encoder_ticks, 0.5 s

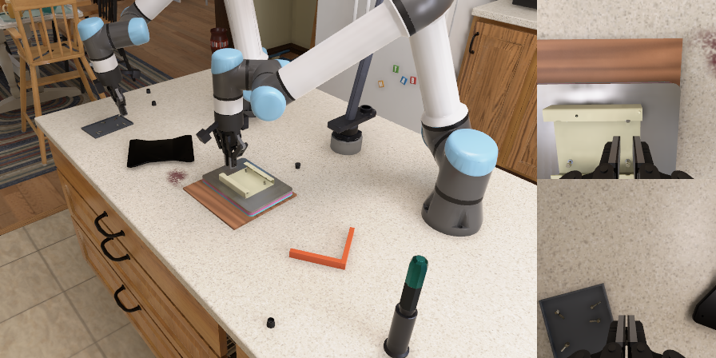R joints -32 11 118 120 94 157, 500 -556 84, -17 2 -99, 16 99 -1, 2. L joints 41 22 102 125 90 41, 417 -62 94, 0 0 -100, 1 -100 0, 12. Camera 1036 817 761, -54 -62 -57, -76 65 1
1682,2168,3393,3416,3115,3838,2,2510,2301,3213,3470,3073,2518,12

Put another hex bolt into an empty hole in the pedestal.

1779,2102,3480,3544,3062,3719,0,2447,2244,3190,3384,3069,2263,12
